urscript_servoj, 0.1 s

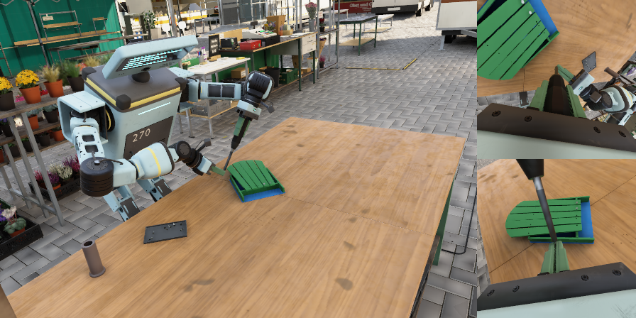R joints 102 34 -94 120 -134 42 35, 454 35 866, 32 69 -65, 91 -42 0, 2. L joints 107 38 -63 95 -71 94 59, 496 125 1006, -21 -47 -85, 6 -88 47, 33. Torso joints 389. Base. Camera 1285 -902 1484, -56 72 -41, 81 58 -9
servoj([1.7723, 0.5905, -1.6394, 2.0986, -2.3434, 0.7245, 0.6057]) # right
rq_move(251) # right
servoj([1.8686, 0.6676, -1.0981, 1.6561, -1.2311, 1.6354, 1.0375]) # left
rq_move(179) # left
set_torso([0.389])
set_base([0.000, 0.000, 0.0000])

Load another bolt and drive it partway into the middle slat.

servoj([1.7707, 0.5907, -1.6337, 2.1012, -2.3520, 0.7204, 0.6089]) # right
rq_move(255) # right
servoj([1.8648, 0.6651, -1.1007, 1.6612, -1.2311, 1.6321, 1.0413]) # left
rq_move(255) # left
